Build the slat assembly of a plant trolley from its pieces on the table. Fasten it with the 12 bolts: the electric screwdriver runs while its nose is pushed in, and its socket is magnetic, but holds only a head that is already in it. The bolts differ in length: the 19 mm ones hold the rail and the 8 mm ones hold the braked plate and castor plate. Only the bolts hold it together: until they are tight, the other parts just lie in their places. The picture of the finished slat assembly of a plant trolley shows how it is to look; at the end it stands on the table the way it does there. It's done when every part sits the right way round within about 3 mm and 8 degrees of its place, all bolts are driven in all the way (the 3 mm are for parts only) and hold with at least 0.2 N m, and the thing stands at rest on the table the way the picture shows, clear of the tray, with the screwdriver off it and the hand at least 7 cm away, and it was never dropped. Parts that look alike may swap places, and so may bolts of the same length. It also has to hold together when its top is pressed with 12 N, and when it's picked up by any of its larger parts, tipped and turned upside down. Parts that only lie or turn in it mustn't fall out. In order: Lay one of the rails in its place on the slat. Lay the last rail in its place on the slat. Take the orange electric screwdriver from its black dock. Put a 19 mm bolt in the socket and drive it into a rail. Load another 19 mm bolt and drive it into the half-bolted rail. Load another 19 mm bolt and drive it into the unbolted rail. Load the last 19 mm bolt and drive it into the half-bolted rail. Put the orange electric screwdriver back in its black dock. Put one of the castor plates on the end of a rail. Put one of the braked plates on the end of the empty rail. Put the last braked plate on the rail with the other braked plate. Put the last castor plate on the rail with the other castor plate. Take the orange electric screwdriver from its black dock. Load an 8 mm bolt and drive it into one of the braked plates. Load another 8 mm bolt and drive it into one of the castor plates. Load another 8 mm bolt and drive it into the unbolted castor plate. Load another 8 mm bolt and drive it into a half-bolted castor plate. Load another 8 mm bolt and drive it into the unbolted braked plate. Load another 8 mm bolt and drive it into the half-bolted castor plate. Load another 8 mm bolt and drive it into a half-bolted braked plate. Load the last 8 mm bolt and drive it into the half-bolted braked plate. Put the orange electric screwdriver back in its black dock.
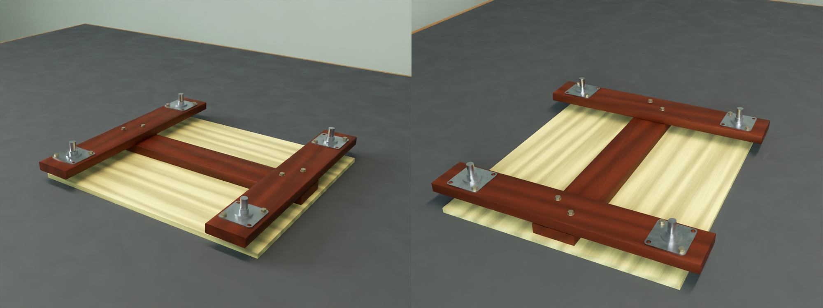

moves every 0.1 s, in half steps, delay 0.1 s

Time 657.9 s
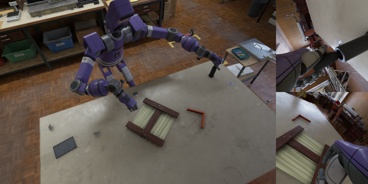C553 R478738396499600500584501446005t518533607i518561608m506543574r490541566e388712424 L670740508587534536465490593000t565404578i521471572m505475565r489476558e563704559

hold
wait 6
L501500497
L501502497
L501504497
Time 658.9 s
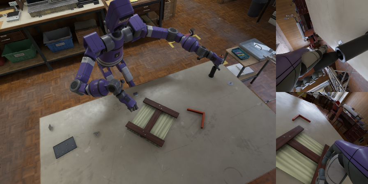C553 R478738396499600500584501446005t518533607i518561608m506543574r490541566e388712424 L670740508587534536466489593000t566404578i521471572m505475565r489476558e563704558

L501504497
L501504497
L499504498
L500500500500500500500
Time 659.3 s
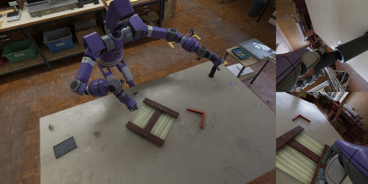C553 R478738396499600500584501446005t518533607i518561608m506543574r490541566e388712424 L670741508587534536466489593000t566404578i521471572m505475564r489476558e563704558

hold
hold
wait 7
L499496498
L497492499
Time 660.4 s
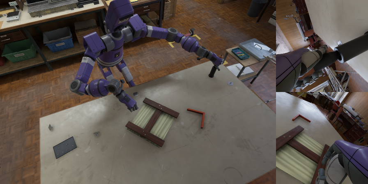C553 R478738396499600500584501446005t518533607i518561608m506543574r490541566e388712424 L670741508587534536466489593000t566404578i521471572m505475565r489476558e563704558

L495492503497498499500
L492494506
L492498506
L494498505
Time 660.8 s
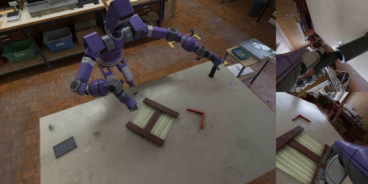C553 R478738396499600500584501446005t518533607i518561608m506543574r490541566e388712424 L669740509587534536465490593000t566404578i521471572m505475565r489476558e563704560

hold
L498498501
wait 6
L498500501
L497502499
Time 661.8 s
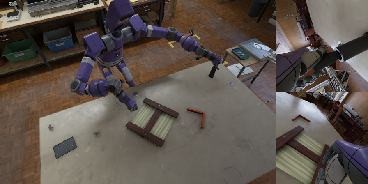C553 R478738396499600500584501446005t518533607i518561608m506543574r490541566e388712424 L668740509587534536465490593000t566404578i521471572m505475565r489476558e563704561

L499504498
L499506498
L500506500
L498504501
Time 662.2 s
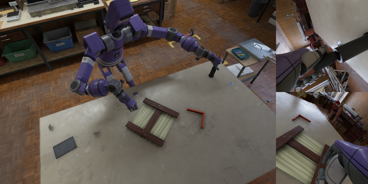C553 R478738396499600500584501446005t518533607i518561608m506543574r490541566e388712424 L668741509587534536465490593000t566404578i521471572m505475565r489476558e563705561

L498504501
L500504500
L500504500
L500504500
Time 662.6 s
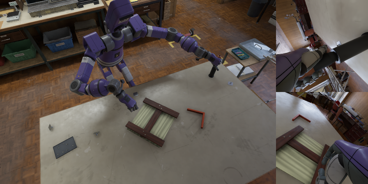C553 R478738396499600500584501446005t518533607i518561608m506543574r490541566e388712424 L668742510587534536465490593000t566404578i521471572m505475565r489476558e563705561

L500504500
L499504498
L499506498
L500498500
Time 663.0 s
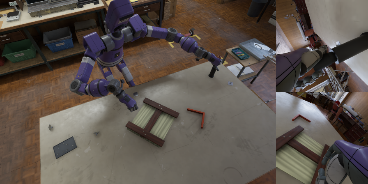C553 R478738396499600500584501446005t518533607i518561608m506543574r490541566e388712424 L669743510587534536465490593000t566404578i521471572m505475565r489476558e563706560

L499496498
hold
hold
hold
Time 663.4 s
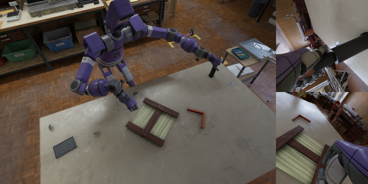C553 R478738396499600500584501446005t518533607i518561608m506543574r490541566e388712424 L669743510587534536465490593000t566404578i521471572m505475565r489476558e563706560

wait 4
L499496498
L501494497
L503492494
L507494492
L511496490
